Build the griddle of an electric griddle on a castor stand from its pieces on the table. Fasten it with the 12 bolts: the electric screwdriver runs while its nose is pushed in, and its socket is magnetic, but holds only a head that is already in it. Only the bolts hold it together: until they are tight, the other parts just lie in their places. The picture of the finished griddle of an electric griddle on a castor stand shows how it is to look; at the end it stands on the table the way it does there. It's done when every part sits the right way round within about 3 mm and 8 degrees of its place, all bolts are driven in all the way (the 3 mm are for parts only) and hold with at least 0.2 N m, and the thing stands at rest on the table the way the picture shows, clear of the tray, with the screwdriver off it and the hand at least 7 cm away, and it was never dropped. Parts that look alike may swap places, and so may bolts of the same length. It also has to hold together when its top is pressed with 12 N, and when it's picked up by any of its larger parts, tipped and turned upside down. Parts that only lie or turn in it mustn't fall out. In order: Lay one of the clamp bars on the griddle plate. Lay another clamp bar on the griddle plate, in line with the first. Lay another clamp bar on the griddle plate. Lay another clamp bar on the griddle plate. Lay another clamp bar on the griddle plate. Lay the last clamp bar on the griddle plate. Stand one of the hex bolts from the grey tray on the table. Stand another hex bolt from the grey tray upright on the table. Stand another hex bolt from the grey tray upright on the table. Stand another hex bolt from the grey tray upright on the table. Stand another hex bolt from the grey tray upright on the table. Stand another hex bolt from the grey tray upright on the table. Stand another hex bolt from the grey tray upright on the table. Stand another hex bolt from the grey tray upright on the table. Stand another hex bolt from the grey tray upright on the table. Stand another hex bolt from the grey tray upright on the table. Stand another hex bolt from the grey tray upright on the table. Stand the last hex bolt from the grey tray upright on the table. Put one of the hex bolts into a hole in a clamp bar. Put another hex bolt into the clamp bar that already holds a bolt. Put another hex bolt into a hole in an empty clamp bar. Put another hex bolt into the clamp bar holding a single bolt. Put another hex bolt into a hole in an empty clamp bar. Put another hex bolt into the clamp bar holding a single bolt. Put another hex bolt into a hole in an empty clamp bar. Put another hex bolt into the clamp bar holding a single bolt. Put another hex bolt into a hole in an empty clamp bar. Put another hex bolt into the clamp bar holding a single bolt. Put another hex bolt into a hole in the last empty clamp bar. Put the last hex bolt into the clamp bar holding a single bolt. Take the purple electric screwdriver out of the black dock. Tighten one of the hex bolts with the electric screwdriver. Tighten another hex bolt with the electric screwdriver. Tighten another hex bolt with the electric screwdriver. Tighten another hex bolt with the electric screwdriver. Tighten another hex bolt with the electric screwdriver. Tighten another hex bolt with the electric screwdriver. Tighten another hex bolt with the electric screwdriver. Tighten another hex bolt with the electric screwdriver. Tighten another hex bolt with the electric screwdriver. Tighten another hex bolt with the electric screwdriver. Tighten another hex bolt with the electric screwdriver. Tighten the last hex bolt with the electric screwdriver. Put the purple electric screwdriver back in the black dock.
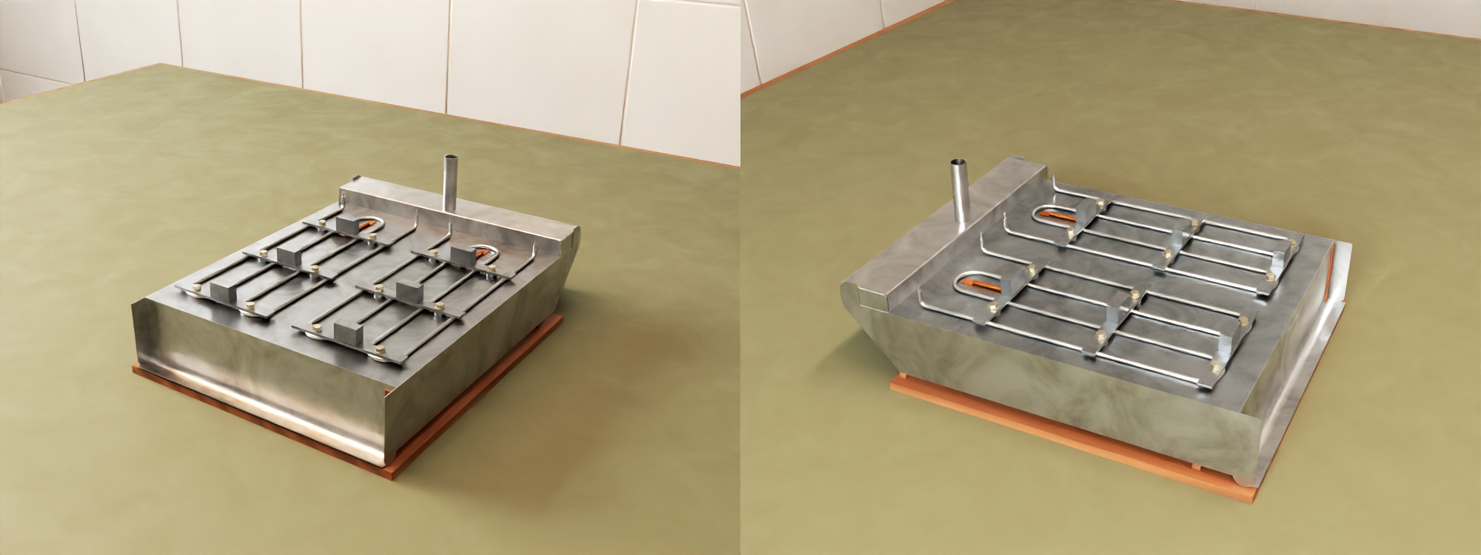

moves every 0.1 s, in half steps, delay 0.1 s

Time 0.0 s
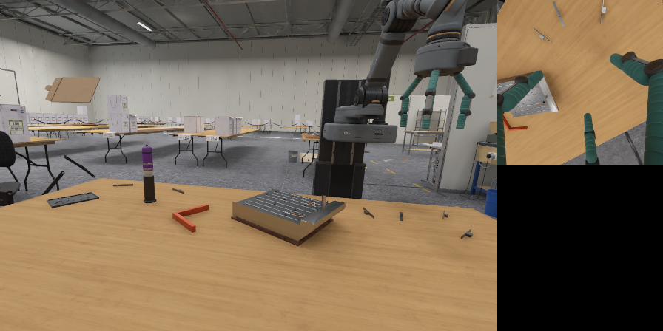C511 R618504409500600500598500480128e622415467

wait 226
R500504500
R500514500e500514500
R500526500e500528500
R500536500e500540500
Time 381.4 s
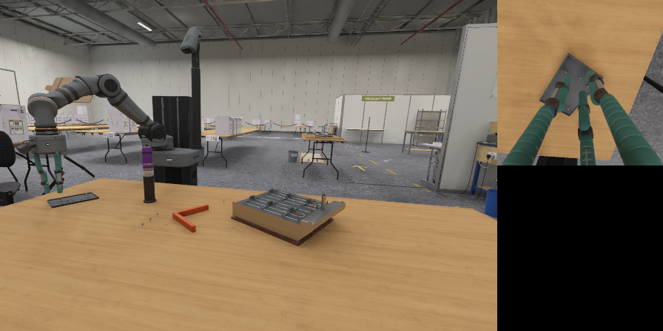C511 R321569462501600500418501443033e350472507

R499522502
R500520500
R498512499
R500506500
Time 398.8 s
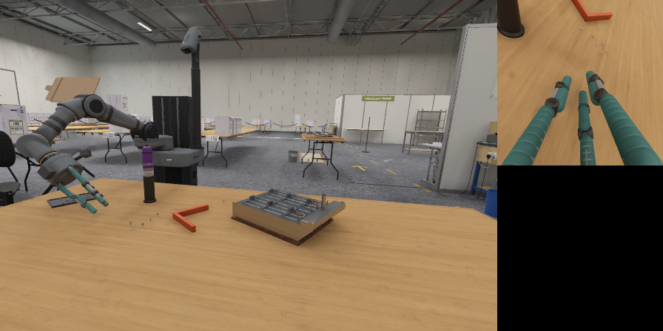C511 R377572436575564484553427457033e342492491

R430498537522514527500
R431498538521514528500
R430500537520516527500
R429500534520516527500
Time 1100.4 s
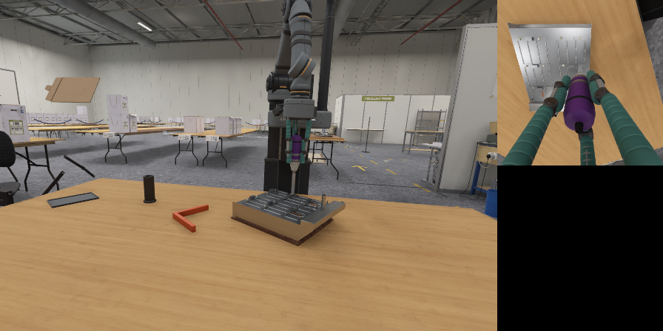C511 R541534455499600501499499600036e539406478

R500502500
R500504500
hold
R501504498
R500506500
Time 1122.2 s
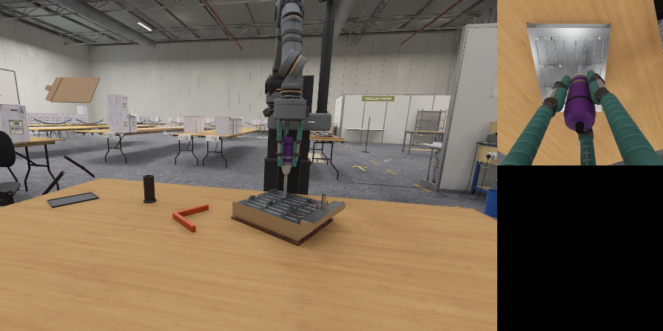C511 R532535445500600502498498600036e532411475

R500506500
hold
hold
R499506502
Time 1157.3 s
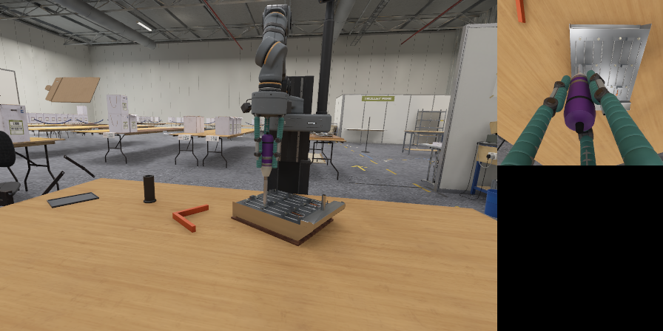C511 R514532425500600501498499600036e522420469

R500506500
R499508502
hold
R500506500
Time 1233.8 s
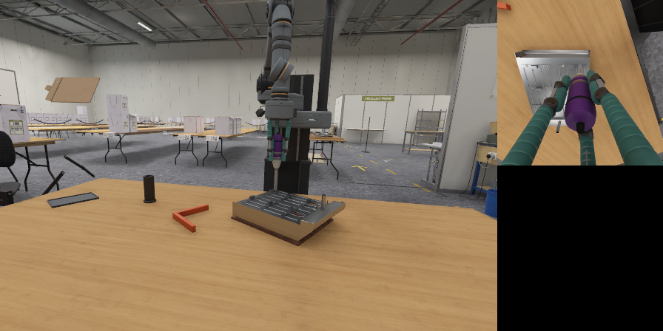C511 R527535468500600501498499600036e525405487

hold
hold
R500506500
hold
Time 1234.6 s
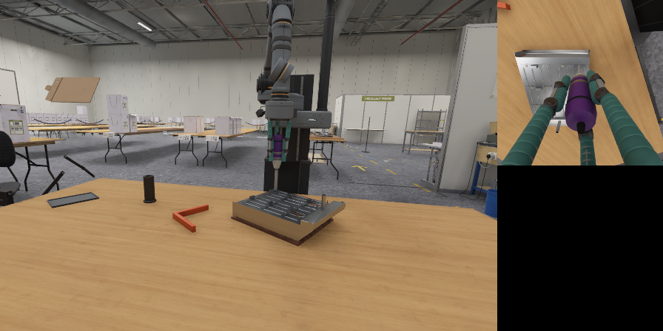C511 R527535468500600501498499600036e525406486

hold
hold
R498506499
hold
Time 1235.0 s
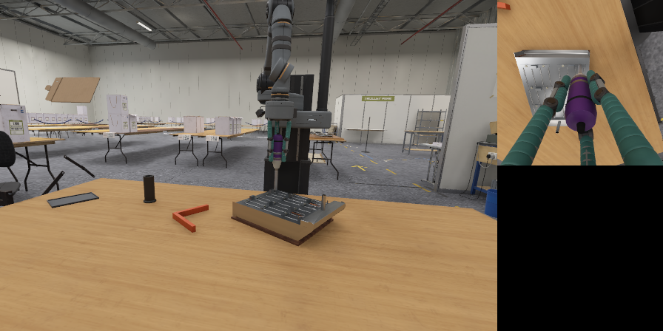C511 R527535468500600501498499600036e525406486

hold
hold
R500508500
R498506499
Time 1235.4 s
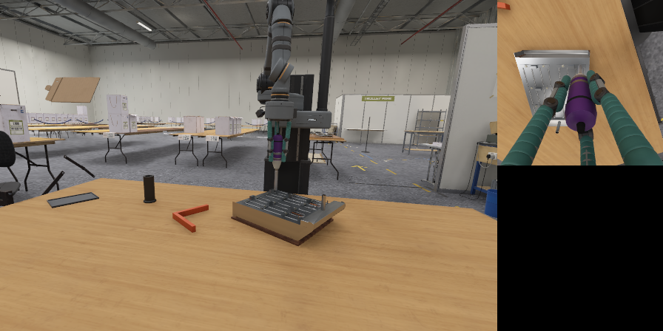C511 R527535468500600501498499600036e525406486

hold
hold
hold
R498506499
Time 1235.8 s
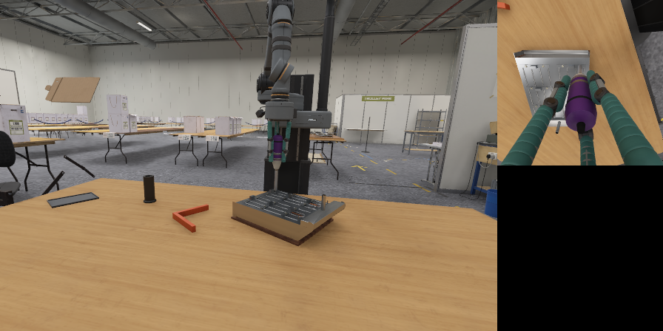C511 R527535468500600501498499600036e525406486

hold
hold
hold
hold
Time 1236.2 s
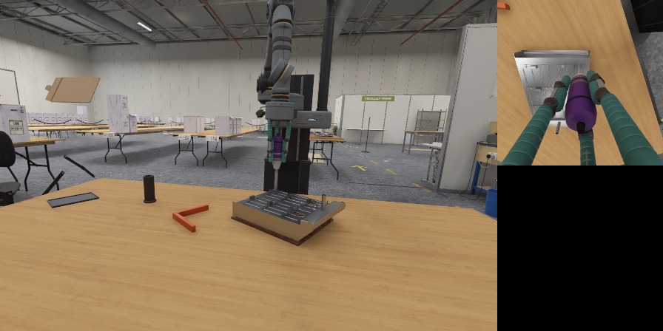C511 R527535468500600502498498600036e526406486

R499506502
hold
R498504499500500500500
hold
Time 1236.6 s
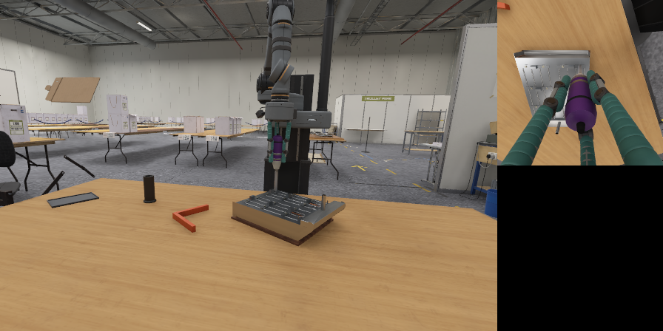C511 R527536468500600501498499600036e525406486

hold
hold
Re508500476
hold
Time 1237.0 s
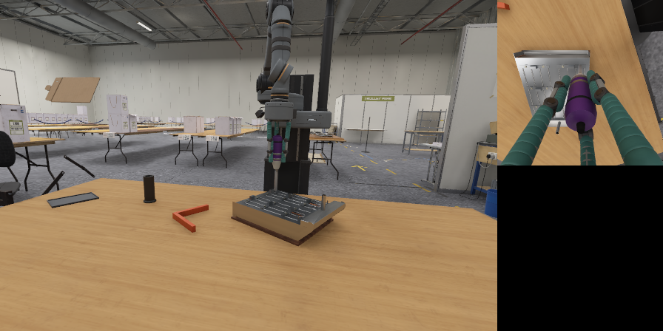C511 R527535468500600501498499600036e526406484

hold
hold
hold
hold
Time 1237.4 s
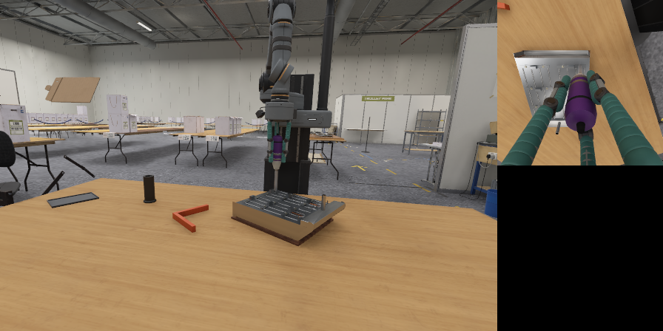C511 R527536468500600501498499600036e526405484

hold
hold
hold
hold
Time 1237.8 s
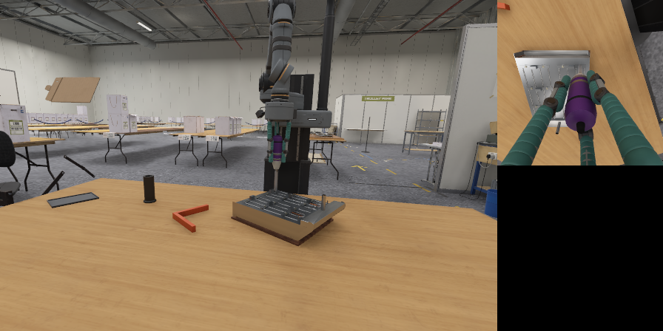C511 R527536468500600501498499600036e526405484

hold
hold
hold
hold
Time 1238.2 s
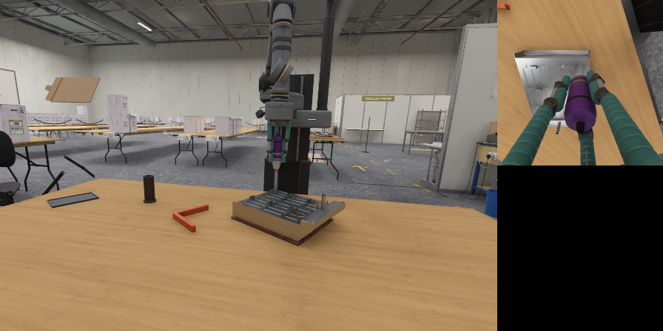C511 R527536468500600501498499600036e526405484

hold
hold
hold
hold
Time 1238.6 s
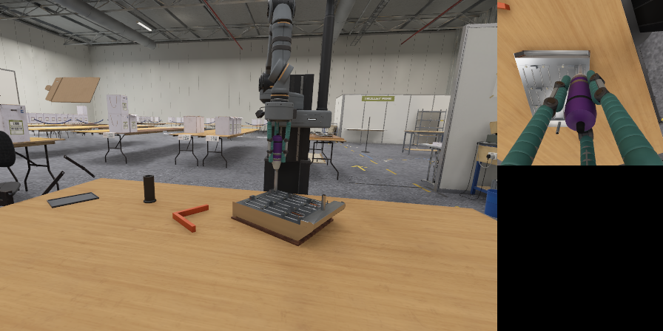C511 R527536468500600501498499600036e526405483

hold
hold
hold
hold
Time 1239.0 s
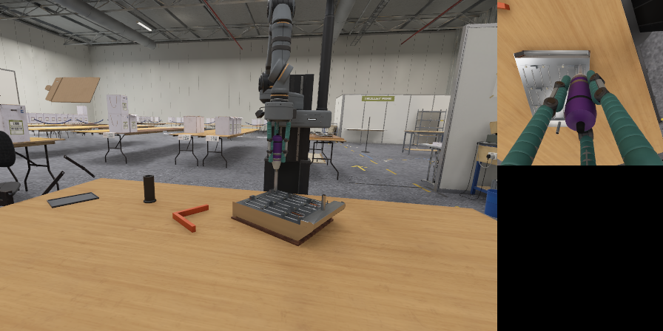C511 R527536468500600501498499600036e526405483

hold
hold
hold
hold
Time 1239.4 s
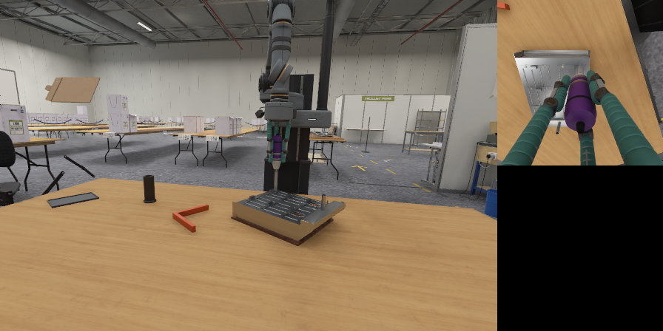C511 R527536468500600501498499600036e526405484

hold
hold
hold
hold
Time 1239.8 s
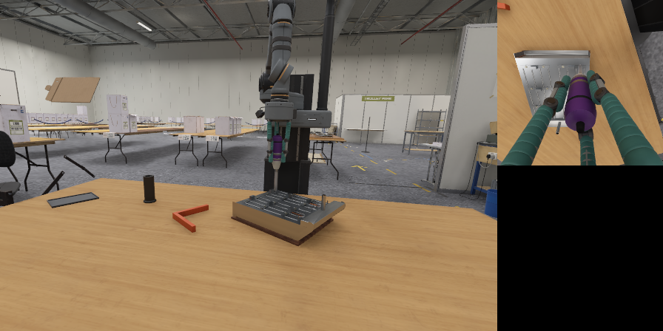C511 R527536468500600501498499600036e526405484

hold
hold
hold
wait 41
R501498498
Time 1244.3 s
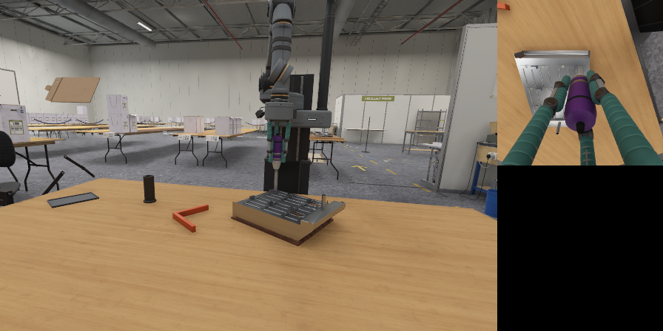C511 R527536468500600501498499600036e526405484

R501490498
R501480498e498490526
R502468501
R499460502e491480546
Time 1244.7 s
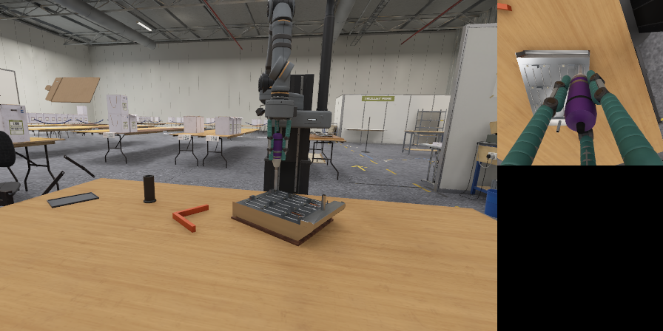C511 R527531468500600501498499600036e526403489

R496460499
R483472500
R467484498
R444490501
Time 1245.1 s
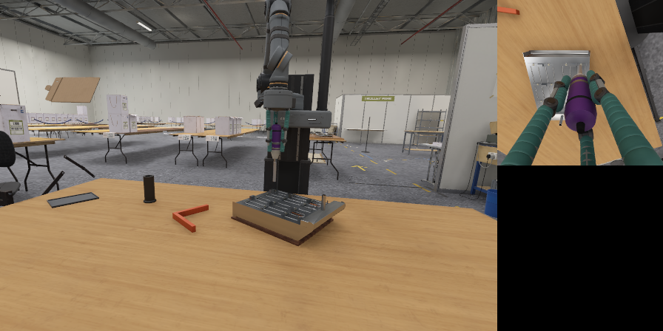C511 R523525468500600501498499600036e522400495

R426492502
R409492504
R400492503
R396490502
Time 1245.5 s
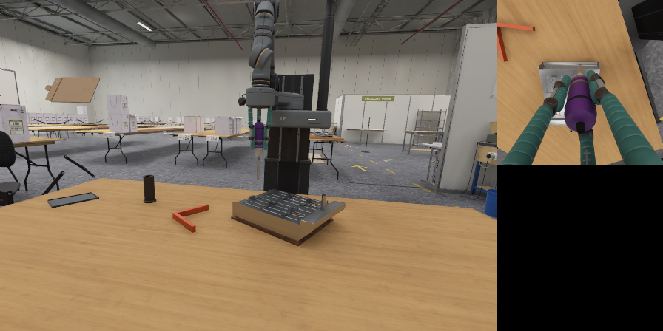C511 R504524468501600501498499600036e510401499

R393490502
R393492502
R392492504
R395492504
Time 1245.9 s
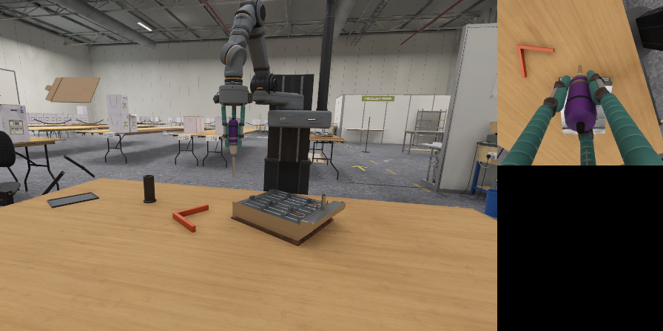C511 R481522469501600501498499600036e497404502

R395490504
R396490502
R394492501
R394492501
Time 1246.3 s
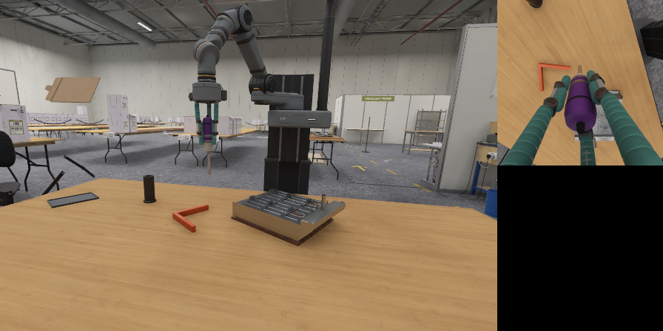C511 R457521469501600501498499600036e485409503

R396490502498500503500
R396488502
R400490503
R413492502
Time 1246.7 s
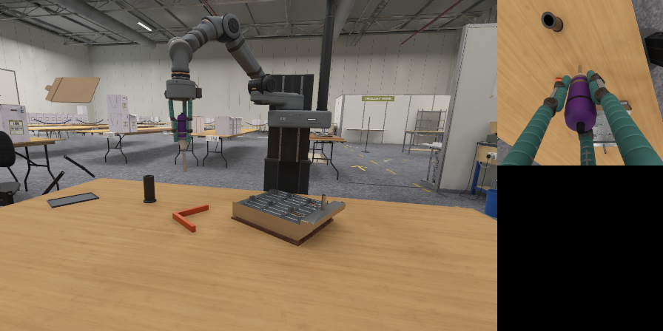C511 R435519470501600501498499600036e473417504

R430494500
R453494500
R473496500
R486496499
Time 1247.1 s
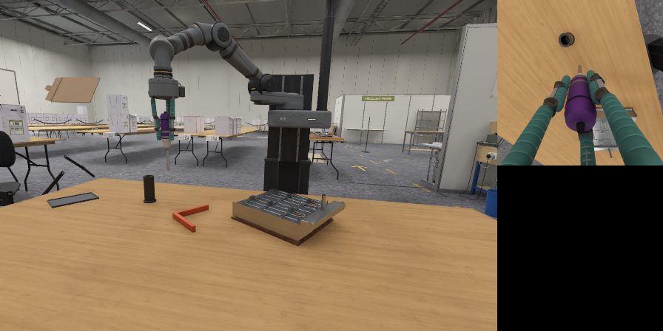C511 R423518471500600500498500600036e467423504

hold
hold
hold
hold
B500493500
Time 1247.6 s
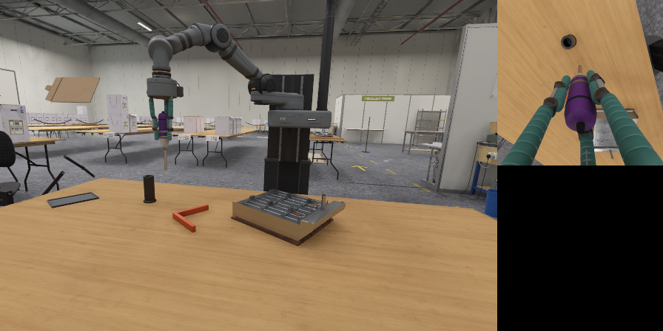C511 R423518470500600500498500600036e466424504

B500479500
B500464500
B500458500
B499463500
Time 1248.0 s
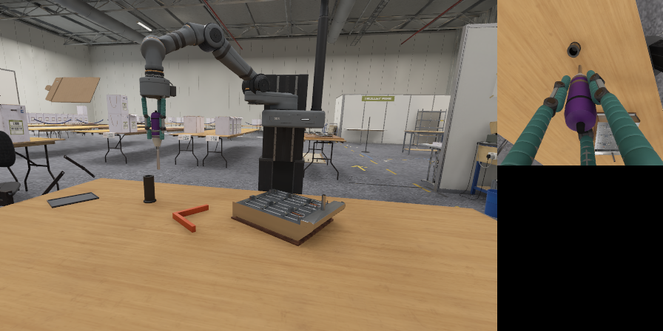C511 R412518472499600500498500600036e459423505

B499477500
R511492498500500503500
hold
hold
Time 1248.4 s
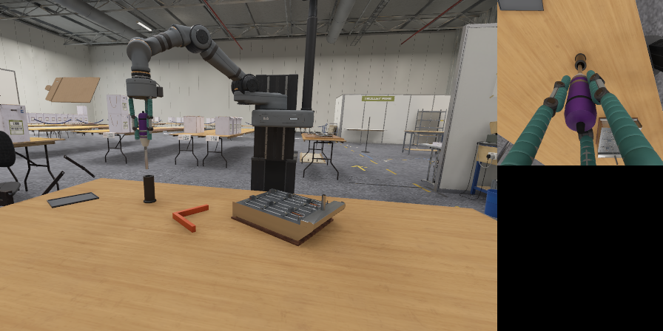C511 R403518474500600500498500600036e447424508

hold
hold
hold
hold
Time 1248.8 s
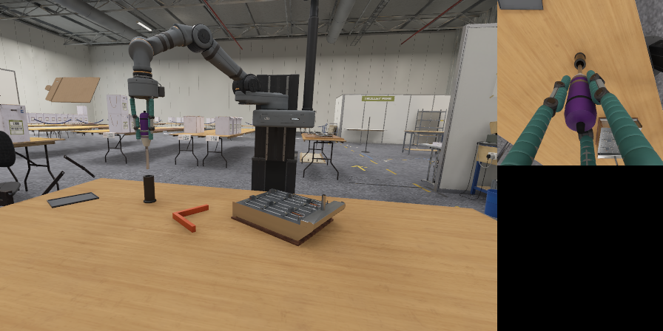C511 R404518474500600500498500600036e448423508

hold
hold
hold
hold
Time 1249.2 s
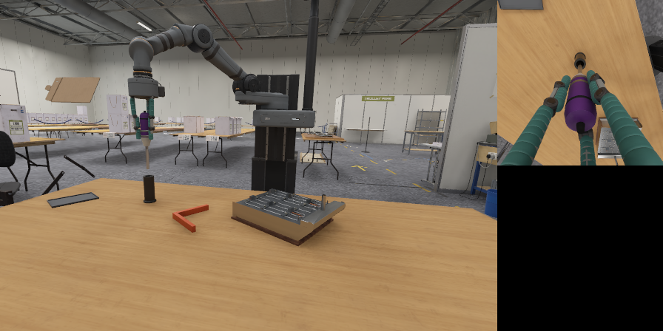C511 R404518474499600500498500600036e448423508

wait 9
R502504501
R502510501
R502514501499500502500
R502518501
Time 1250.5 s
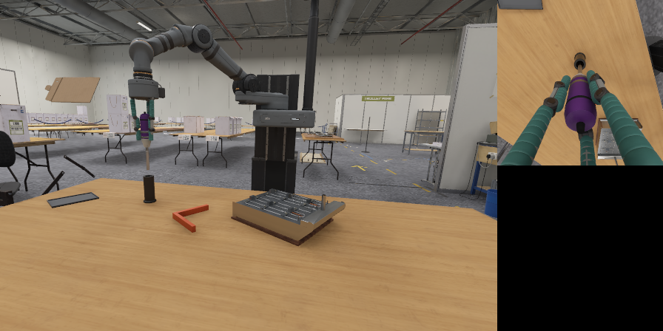C511 R404520474499600500498500600036e448424507

R500524503
R500532503
R499540502
R498546499
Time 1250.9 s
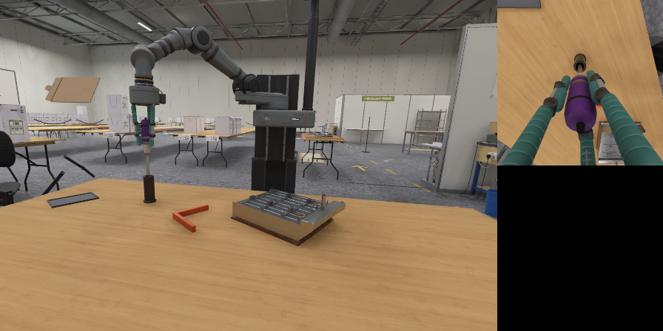C511 R404526474499600500498500600036e447426507

R500546500
R500546500
R502546501
R502546501
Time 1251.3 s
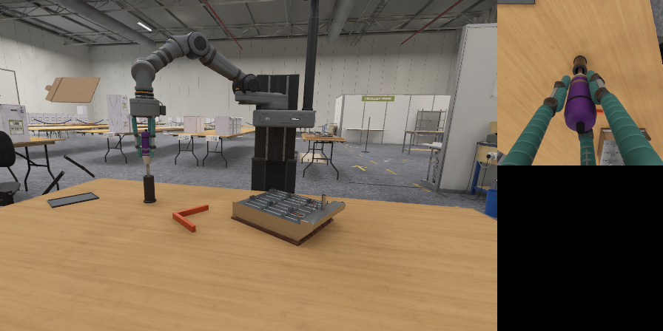C511 R404538474499600500498500600036e444433505

R500544500
R500540500
R500528500
R500516500
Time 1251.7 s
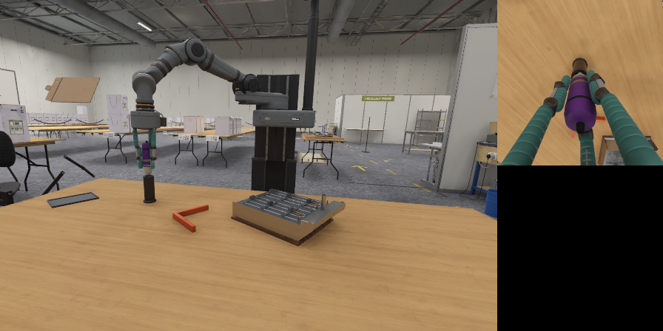C511 R404547474499600500498500600036e442438503

hold
R499502504
hold
hold
R498502506500500500514
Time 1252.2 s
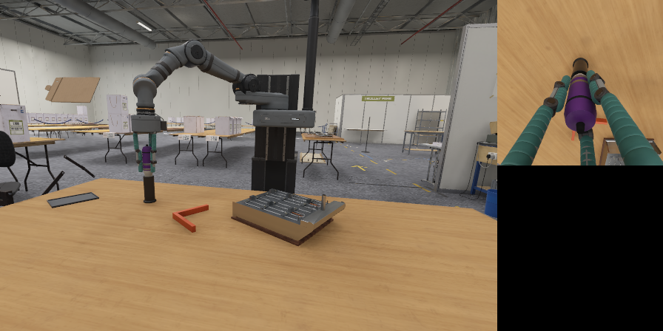C511 R404549474499600499498501600036e442439503

hold
hold
R500500500
R501498498502500501521
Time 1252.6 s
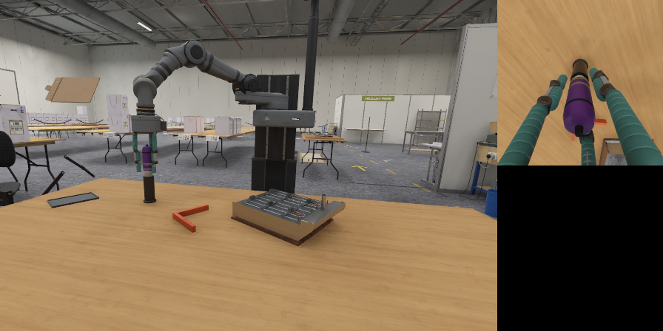C511 R404550475499600499498501600050e442439503

R501494498
R500486500
R500474500
R500460500
